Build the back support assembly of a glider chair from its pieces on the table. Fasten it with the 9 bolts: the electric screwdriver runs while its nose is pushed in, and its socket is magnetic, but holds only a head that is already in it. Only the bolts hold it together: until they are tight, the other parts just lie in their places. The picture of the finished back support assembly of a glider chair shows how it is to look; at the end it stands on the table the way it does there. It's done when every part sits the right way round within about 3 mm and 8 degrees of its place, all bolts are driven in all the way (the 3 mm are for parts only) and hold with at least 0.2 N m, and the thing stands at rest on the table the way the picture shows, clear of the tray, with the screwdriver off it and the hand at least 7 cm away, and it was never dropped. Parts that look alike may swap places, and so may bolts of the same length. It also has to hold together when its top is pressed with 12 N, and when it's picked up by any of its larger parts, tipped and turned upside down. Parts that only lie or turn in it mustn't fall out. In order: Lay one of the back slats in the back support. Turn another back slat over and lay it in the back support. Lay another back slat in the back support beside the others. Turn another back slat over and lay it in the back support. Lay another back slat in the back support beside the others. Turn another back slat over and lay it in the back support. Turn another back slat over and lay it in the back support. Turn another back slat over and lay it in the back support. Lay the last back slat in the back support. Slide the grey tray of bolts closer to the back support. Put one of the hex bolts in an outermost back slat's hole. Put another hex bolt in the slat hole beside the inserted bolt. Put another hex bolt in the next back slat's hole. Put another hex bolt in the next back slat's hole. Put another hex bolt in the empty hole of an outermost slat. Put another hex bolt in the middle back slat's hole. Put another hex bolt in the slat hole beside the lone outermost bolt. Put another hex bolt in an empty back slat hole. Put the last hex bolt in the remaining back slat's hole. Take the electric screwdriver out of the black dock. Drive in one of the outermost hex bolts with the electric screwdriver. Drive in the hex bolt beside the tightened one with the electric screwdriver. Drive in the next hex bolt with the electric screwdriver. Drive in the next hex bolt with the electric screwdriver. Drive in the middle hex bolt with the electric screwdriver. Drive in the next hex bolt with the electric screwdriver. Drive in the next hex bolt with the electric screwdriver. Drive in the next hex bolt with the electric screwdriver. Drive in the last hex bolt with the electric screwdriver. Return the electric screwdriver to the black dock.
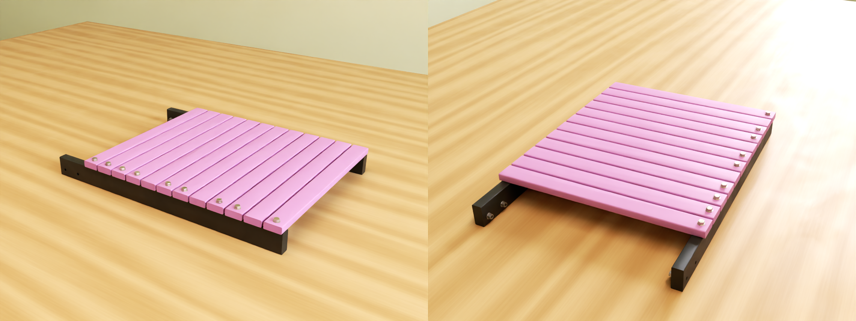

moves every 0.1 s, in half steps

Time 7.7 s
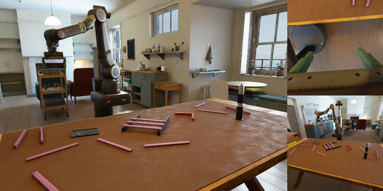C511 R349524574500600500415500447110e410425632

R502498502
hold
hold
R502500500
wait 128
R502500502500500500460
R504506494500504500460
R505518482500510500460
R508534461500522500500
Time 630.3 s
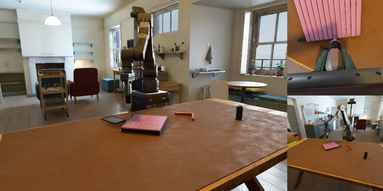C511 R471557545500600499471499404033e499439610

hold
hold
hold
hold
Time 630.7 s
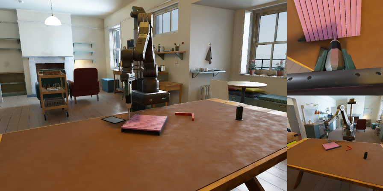C511 R471558545500600499471499404033e499439610

hold
R502504502
hold
hold
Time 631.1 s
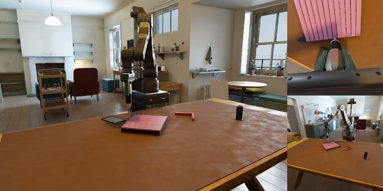C511 R471558545499600499471499404033e499439610

hold
R500504502
hold
R502504502
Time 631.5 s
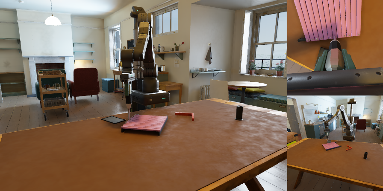C511 R471558545500600499471499404033e499439610

hold
R502504504
hold
R500506502
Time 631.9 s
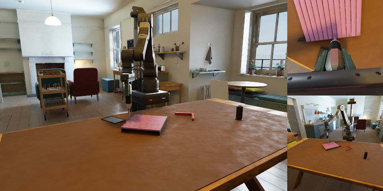C511 R471558545500600499471499404033e499439610

hold
R502504502
hold
hold
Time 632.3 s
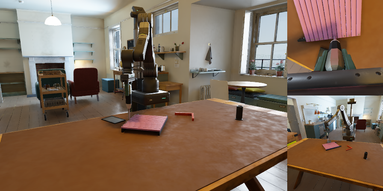C511 R471558545499600499471499404033e499439610

hold
hold
hold
hold
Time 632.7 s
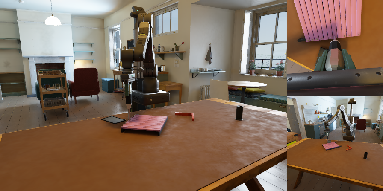C511 R471558545499600499471499404033e499439610

hold
hold
R500506502
hold
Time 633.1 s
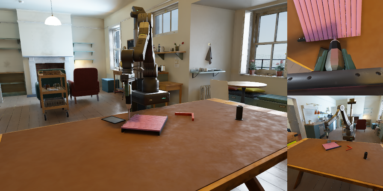C511 R471559545500600499471499404033e499439610

R502506502
R502506504
R502508504
hold
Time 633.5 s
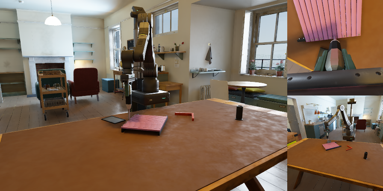C511 R471559545500600499471499404033e499439609

hold
hold
R502506502
hold
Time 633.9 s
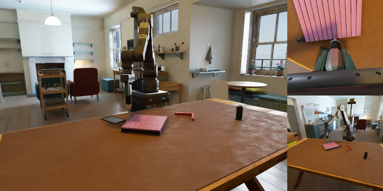C511 R471559545500600499471499404033e499439609

R502508502
hold
hold
hold
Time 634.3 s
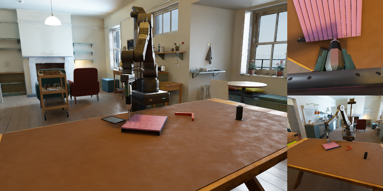C511 R471559545499600499471499404033e499439609

hold
hold
hold
hold
